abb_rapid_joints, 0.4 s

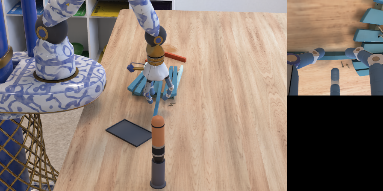R joints 23 33 26 128 -20 22 -39, 416 31 54, 1 12 -99, 55 83 10, 46, tips 0 -31 146, 26 15 147, -27 16 147. Torso joints 521. Base. Camera 485 -1508 903, -6 87 -48, 100 7 0
MoveAbsJ [22.7,33.4,26.0,128.3,-19.9,21.8,-38.5], vmax, fine, tool0;
g_MoveTo 45.8;
Set_thumb [0.0,-31.1,146.5];
Set_index [26.3,15.3,146.8];
Set_middle [-26.9,15.5,146.8];
Set_torso [520.8];
Set_base [0.0,0.0,0.0];

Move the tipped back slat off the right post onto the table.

MoveAbsJ [21.3,34.9,24.5,128.2,-20.9,20.2,-37.8], vmax, fine, tool0;
Set_thumb [0.0,-31.4,146.5];
Set_index [26.6,15.5,146.9];
Set_middle [-27.1,15.1,147.0];
Set_base [0.1,-0.1,0.0];
